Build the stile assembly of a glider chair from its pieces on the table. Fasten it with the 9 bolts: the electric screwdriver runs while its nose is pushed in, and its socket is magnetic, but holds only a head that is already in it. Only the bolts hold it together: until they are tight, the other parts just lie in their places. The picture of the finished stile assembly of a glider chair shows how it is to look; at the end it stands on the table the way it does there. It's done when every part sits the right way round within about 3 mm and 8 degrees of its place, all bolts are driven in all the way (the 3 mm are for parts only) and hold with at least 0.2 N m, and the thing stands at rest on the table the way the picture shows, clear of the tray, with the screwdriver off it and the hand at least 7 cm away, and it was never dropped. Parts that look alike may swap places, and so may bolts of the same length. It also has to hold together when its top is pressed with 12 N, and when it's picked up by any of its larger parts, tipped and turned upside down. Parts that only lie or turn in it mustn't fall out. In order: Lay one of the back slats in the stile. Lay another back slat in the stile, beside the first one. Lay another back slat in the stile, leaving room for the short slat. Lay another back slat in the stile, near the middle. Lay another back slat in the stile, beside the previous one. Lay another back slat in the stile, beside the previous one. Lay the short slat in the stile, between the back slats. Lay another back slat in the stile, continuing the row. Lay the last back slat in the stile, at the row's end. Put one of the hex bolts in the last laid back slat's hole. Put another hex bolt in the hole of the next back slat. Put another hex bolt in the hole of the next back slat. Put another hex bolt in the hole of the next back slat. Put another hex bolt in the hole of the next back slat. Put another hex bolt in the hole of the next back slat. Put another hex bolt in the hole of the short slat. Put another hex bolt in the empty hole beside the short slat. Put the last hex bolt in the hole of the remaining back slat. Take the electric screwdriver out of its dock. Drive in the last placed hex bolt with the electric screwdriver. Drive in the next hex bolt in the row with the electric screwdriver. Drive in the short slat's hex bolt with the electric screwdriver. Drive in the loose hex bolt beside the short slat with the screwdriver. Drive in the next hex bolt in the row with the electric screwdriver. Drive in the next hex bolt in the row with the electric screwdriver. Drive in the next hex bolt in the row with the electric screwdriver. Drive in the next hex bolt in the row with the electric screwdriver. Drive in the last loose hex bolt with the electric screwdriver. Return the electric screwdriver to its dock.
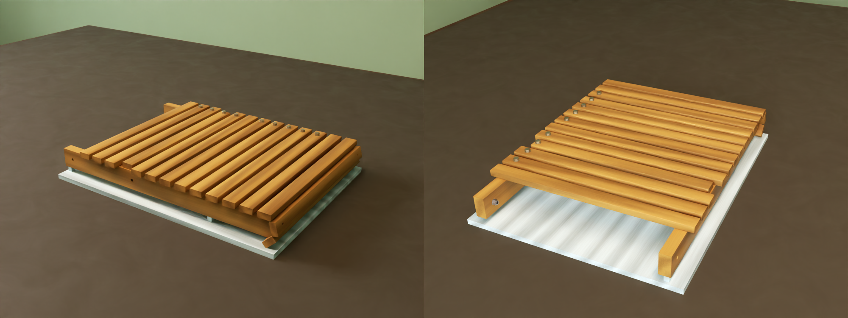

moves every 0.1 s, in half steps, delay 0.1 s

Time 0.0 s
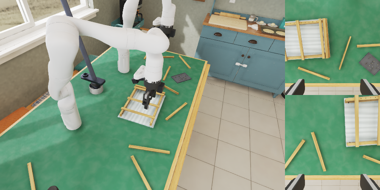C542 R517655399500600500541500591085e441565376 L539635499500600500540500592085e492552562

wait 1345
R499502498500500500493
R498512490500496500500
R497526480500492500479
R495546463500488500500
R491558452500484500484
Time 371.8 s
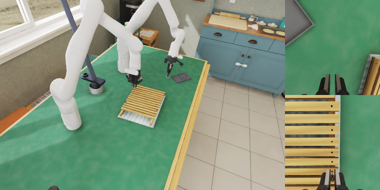C542 R495705491500600500406500534006e444571467 L560708530485591461486459410008e531568564

L517502511516452513500
L517502513516450513500
L517502513516450513500
L518502515515450512500
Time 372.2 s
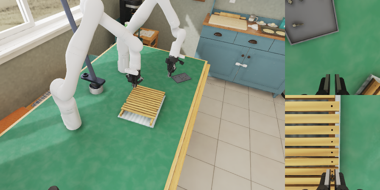C542 R495705491500600500406500534006e444571467 L564708533488594467529471409008e530568558

L517504513515450512500
L520502514515448512500
L522502513514448510500
L520504514514448510500
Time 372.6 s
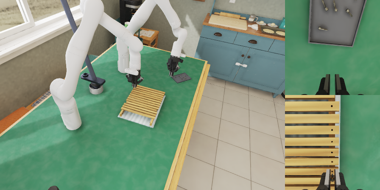C542 R495705491500600500406500534006e444571467 L568709536491596473563484424008e530569551

L517504513514448508500
L517502513513448506500e495508457
L519502512511448507500
L519504512511446507500
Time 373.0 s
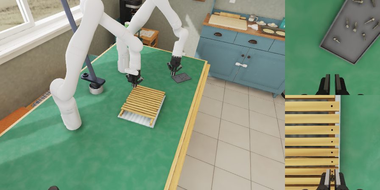C542 R495705491500600500406500534006e444571467 L572709539495598479588495452008e529570543

L520502514512446504500
L517504513512446504500e496514455
L520504514510444503500
L517506513510444503500
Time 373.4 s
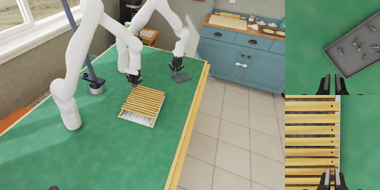C542 R495705491500600500406500534006e444571467 L576710541498599486599501490008e528573535

L520506514511444500500
L519510512511444500500e501528444
L517514513508448499500e505538438
L512522509504466501500
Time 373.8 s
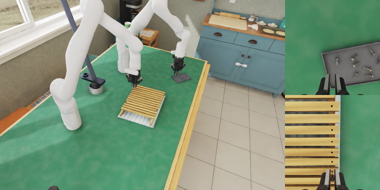C542 R495705491500600500406500534006e444571467 L580711544501600492597501526008e529577525

L507522506502482499500
L503514503
hold
hold
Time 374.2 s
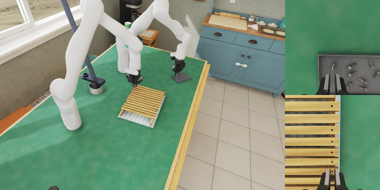C542 R495705491500600500406500534006e444571467 L582715545503600495588500547008e530582520

hold
L500500500
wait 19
R501502502 L500502500500502500500
R501510502 L500510500501506502500
R501516504500498500500 L498516501501512502500
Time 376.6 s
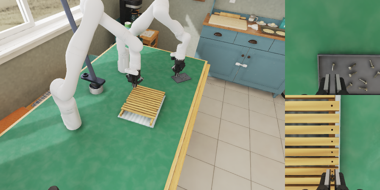C542 R495705491500600500406500534006e444571467 L582715545503600495589500546008e531582520

R501514502 L498522501502514499500
R503508503 L500520500502514499500
R503506501 L498518501500510500500
R501506502 L501512502
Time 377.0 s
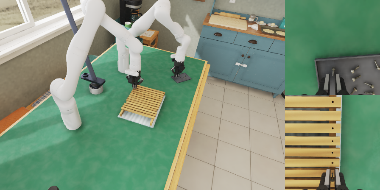C542 R495708492500600500406500533006e445572469 L582720545502600496593500537008e533584520

R500506500 L498512501500502500500
R500506500 L501508497
L500504500
hold
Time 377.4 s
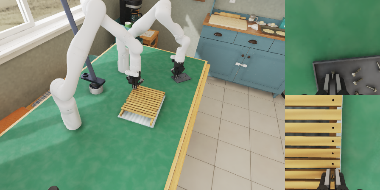C542 R495709492500600500406500533006e446573469 L582721546502600496593500536008e534585521

hold
hold
Le503494514
hold
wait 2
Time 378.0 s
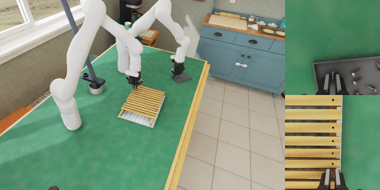C542 R495709492500600500406500533006e446573469 L582721545502600496593500536008e534584522

hold
L500502500500500500497
R498504501
R498506501
R498510501
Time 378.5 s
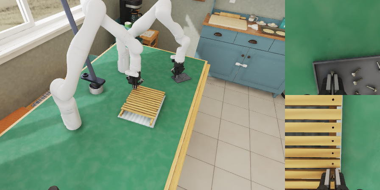C542 R495710492500600500406500533006e446573469 L582721545502600496593500536002e534584522

R500508500500500500505
hold
hold
hold
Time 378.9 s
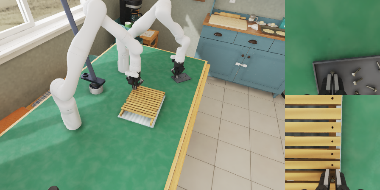C542 R495711492500600500406500533012e446573470 L582721545502600496593500536002e534584522

hold
hold
hold
hold
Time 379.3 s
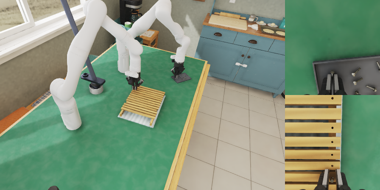C542 R495711492500600500406500533011e446574470 L582721545502600496593500536002e534584522

hold
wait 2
Re495502508 Le504494518
hold
R500500500
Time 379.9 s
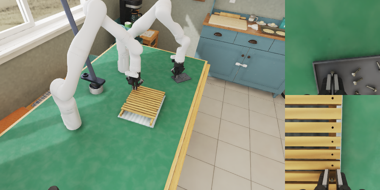C542 R495711492500600500406500533011e446574470 L582721545502600496593500536002e535583523

hold
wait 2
R500494500 L500496500
R500482500 L500480500
R501470502 L500462500
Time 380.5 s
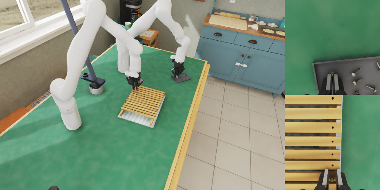C542 R495710492500600500406500533011e445574471 L582721546502600496593500536002e535583524

R500470500 L502458499
R506476500502500499500 L497468499498504501500
R522484503508502497500 L492482495496518501500
R544490509517504494500 L486492490494534502500
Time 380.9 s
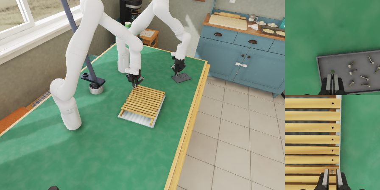C542 R496705492501600501406500533011e443571468 L582714545502600495594500535002e530579525

R564492513528504490500 L480498486494548500500e502474557
R579488518535504485500 L479498484491554499500e502468576
R587484517537506484500 L479496484489558498500e503470584
R586484520539504486500 L478496480489560498500e506476587
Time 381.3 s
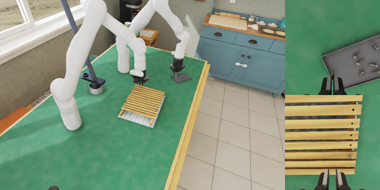C542 R508703495508598518407501536011e450569460 L578713543499600490600501504002e530574536

R585482518539504486500 L479496482488558496500
R582488519536504487500 L481494483488556496500e502488559
R578496522534504488500 L479496484488556496500
R568508524528504490500 L479496482487556494500
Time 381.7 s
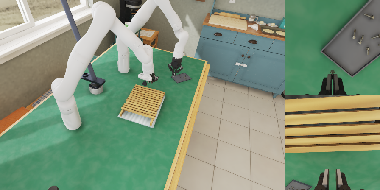C542 R525699499518589542408501539011e462571444 L574712539496598483592498462002e531570550

R544518522517504494500 L479498482486556492500
R518520521 L479496482486556490500
R504514511504500499500 L479496482484554491500
L477496483484554491500
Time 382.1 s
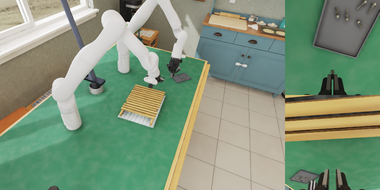C542 R535702504523582552409500541011e473577437 L569712536493597477569488428002e532569559

L479498484483554489500
L479498484483554489500
R500502500 L482498485484554487500
L479498484484554487500
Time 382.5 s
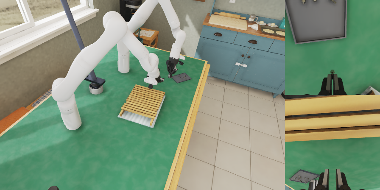C542 R535703504523582553409500541011e474577436 L565711532489595470534475409002e533569568

L479498484482552485500
L479498484482552485500
L480496486481552483500
L477496485481552483500
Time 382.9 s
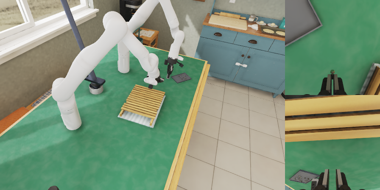C542 R535703504523582553409500541011e474577435 L561711529486592463494462408002e534571576

L480498486480550482500
L479498482480550482500
L481498483480550480500
L479496484477550479500
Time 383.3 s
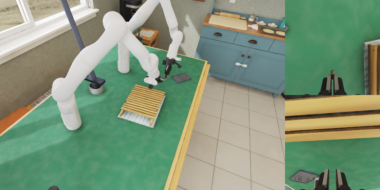C542 R535703504523582553409500541011e474577435 L556710526483589457456454423002e535573586

L477498485477550479500
L477496483477550479500
L479496482477548477500
L479496484478548474500
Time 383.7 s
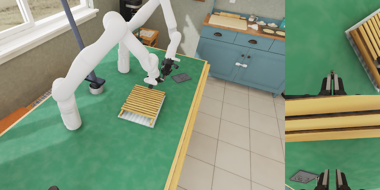C542 R535703504523582553409500541011e474577435 L552709522479584450425454453002e538578596

L477498483478548474500
L474498482475548473500
L476496481473548472500
L476496481472550470500
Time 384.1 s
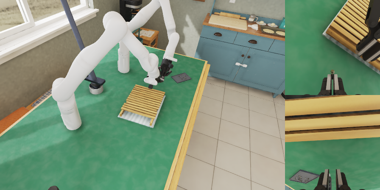C542 R535703504523582553409500541011e474577435 L547709518477580444407466490002e540585607

L477496483473550467500
L477500483473548467500
L483504487478536474500
L488510491486522484500
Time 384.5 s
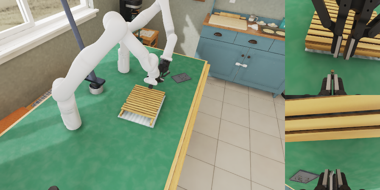C542 R535703504523582553409500541011e474577435 L542708515473574438405491530002e542596618

hold
L496502499499504498500
hold
L500500500500500500500
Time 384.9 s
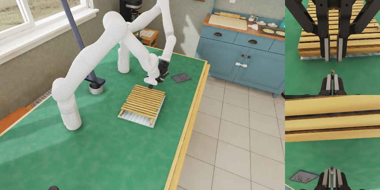C542 R535703504523582553409500541011e474577435 L541709513472572436408500540002e544601621

hold
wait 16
R501502502
R505510509
R507518512498500501500
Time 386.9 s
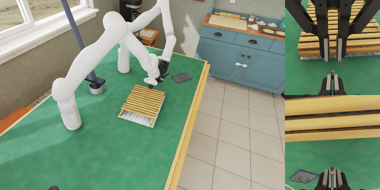C542 R536703504523582553409500541011e474577435 L541709513472572436408500540002e544601621

R505520513
R506514511
R503510508
R502506506
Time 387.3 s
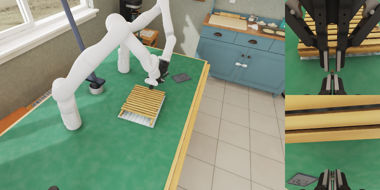C542 R537707507523582552409500541011e476580438 L541709513472572436408500540002e544601621

hold
R500502500500500500496
hold
hold
